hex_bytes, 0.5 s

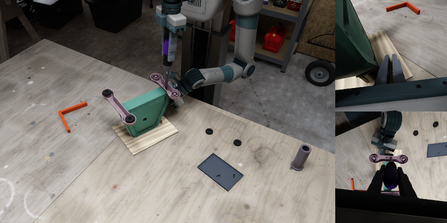R 4 637 948, -5 100 -8, 49 -4 -87, 33. L -86 954 966, -79 56 -24, -29 0 96, 8. Base. Camera 976, 0 70 72, 100 0 0

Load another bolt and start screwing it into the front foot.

7E77D18027B3814595FDC800800800800800800EDF800800800
